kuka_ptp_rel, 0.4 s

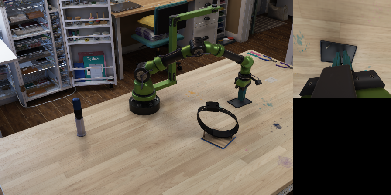R joints -44 56 29 69 -47 72 -142, 274 468 784, -1 0 -100, -28 96 0, 11. Camera 1307 -844 1757, -72 47 -52, 56 83 -3

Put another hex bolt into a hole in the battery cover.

PTP_REL {A1 -0.01, A2 0.74, A3 -0.15, A4 -0.06, A5 -0.02, A6 -0.80, A7 0.31}
